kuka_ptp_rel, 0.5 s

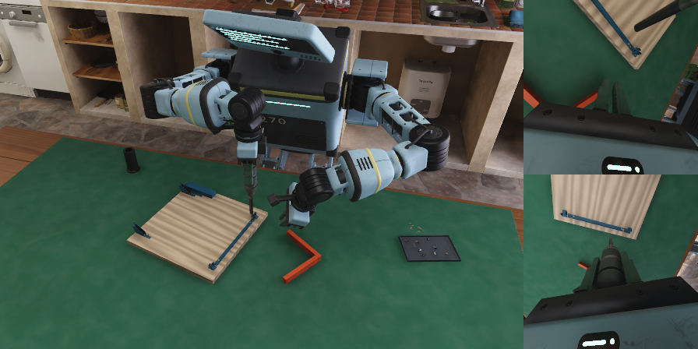R joints 134 14 -81 89 -79 102 -26, 494 -16 229, 0 -1 -100, -97 -23 0, 35. L joints 125 36 -100 98 -62 67 -18, 485 78 79, -23 -42 -87, -91 -21 35, 8. Torso joints 326. Base. Camera 1317 261 889, -76 -23 -60, -27 96 -1

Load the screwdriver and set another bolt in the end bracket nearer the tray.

R: PTP_REL {A1 3.07, A2 -2.42, A3 -2.74, A4 -7.57, A5 2.35, A6 -0.49, A7 -6.41}
R: GRIP(25.2)
L: PTP_REL {A1 6.80, A2 14.83, A3 -7.34, A4 10.67, A5 -4.49, A6 2.92, A7 23.75}
L: GRIP(9.0)
SET_torso({t1 5.0})
